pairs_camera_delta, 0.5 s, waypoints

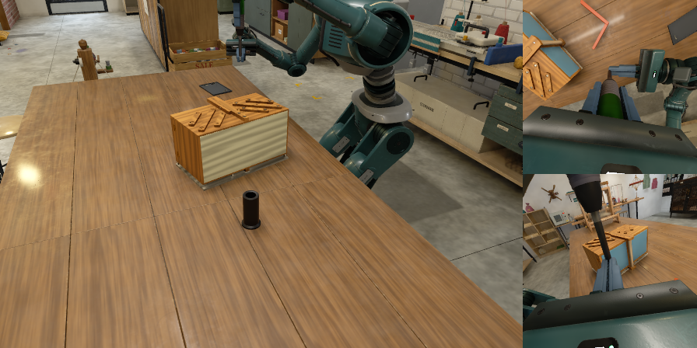R -74 -411 1360, 2 64 -77, -100 0 -2, 2. L -74 -511 1286, -1 85 53, 23 -52 82, 31. Base. Camera 1373, 0 -85 -53

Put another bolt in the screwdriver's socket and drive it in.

R: position x=+0 y=-1 z=-1 rotation rx=-0.5 ry=+0.4 rz=-0.5 grip=-2 | L: position x=+1 y=-2 z=-2 rotation rx=-0.3 ry=+0.2 rz=-0.5 grip=-30 | base forward=+0 left=-1 turn_left=+0.0
